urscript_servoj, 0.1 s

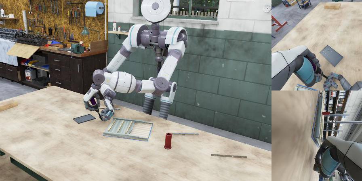R joints 30 37 -46 106 0 -25 -26, 673 -87 781, 83 -13 -55, 22 97 9, 0, tips 25 50 133, 28 65 135, 9 55 83. L joints 67 8 -50 75 48 -90 16, 725 -101 905, -42 8 -90, -75 53 40, 24, tips 21 -30 152, 33 -73 154, 9 -75 155. Torso joints 526. Base. Camera 1916 1053 1608, -78 -53 -33, -56 82 3
servoj([0.5187, 0.6414, -0.8101, 1.8446, 0.0038, -0.4352, -0.4534]) # right
rq_move(255) # right
set_thumb([0.025, 0.050, 0.133]) # right
set_index([0.028, 0.065, 0.135]) # right
set_middle([0.009, 0.055, 0.083]) # right
servoj([1.1749, 0.1476, -0.8699, 1.3132, 0.8459, -1.5664, 0.2870]) # left
rq_move(205) # left
set_thumb([0.021, -0.030, 0.152]) # left
set_index([0.033, -0.073, 0.154]) # left
set_middle([0.009, -0.075, 0.155]) # left
set_torso([0.526])
set_base([0.000, 0.000, 0.0000])

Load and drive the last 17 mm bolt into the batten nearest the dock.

servoj([0.5183, 0.6396, -0.8105, 1.8420, 0.0027, -0.4342, -0.4536]) # right
rq_move(254) # right
set_thumb([0.024, 0.052, 0.132]) # right
set_index([0.029, 0.062, 0.134]) # right
set_middle([0.009, 0.055, 0.084]) # right
servoj([1.1771, 0.1426, -0.8476, 1.2686, 0.9384, -1.5437, 0.1206]) # left
rq_move(237) # left
set_thumb([0.024, -0.067, 0.139]) # left
set_index([0.031, -0.061, 0.150]) # left
set_middle([0.008, -0.055, 0.144]) # left
